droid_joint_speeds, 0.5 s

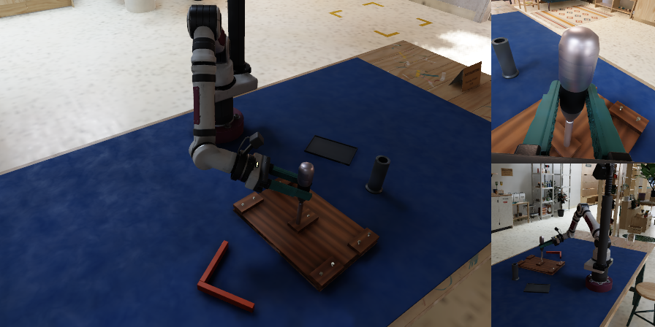R joints 34 51 98 62 83 12, 502 -60 152, 62 71 -33, 75 -66 -4, 29. Camera 923 -510 741, -63 42 -65, 55 83 1

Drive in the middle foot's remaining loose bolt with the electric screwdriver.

[0.04, 0.35, -0.73, -0.41, 0.32, 0.88, 1.00]
